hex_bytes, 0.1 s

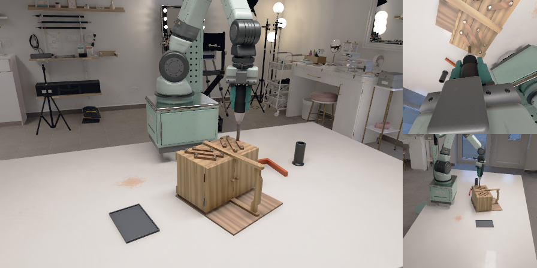R 129 257 949, 0 100 0, -98 0 19, 35. Camera 549, 1 35 94, 100 -2 0

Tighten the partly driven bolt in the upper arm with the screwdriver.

8008007DA800800800FF8
